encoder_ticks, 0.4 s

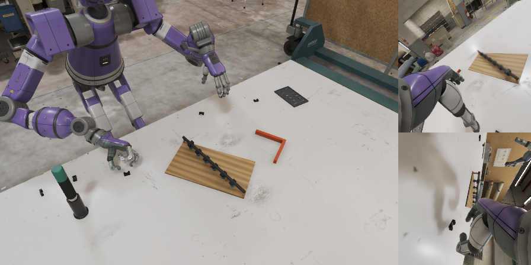R joints 45 52 -41 117 12 -31 -29, 545 -177 796, 82 -23 -53, 26 96 -1, 18, tips 17 23 107, 17 70 108, 6 44 74, -10 40 66. L joints 62 40 -7 125 40 -107 27, 500 262 948, 0 0 -100, -100 0 0, 96, tips 15 12 123, 21 -106 124, 4 -106 125, -13 -107 122. Torso joints 369. Base. Camera 1214 -354 1596, -57 44 -69, 61 80 1
2565,2642,1577,3375,2181,1699,1719,18,17,23,107,17,70,108,6,44,74,-10,40,66,2750,2501,1969,3469,2506,833,2360,96,15,12,123,21,-106,124,4,-106,125,-13,-107,122,369,0,0,2048

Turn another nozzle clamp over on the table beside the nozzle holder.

2549,2625,1583,3356,2157,1708,1723,19,17,23,107,17,70,108,6,44,74,-10,40,66,2750,2501,1969,3469,2506,833,2360,96,15,12,123,21,-106,124,4,-106,125,-13,-107,122,369,0,0,2048
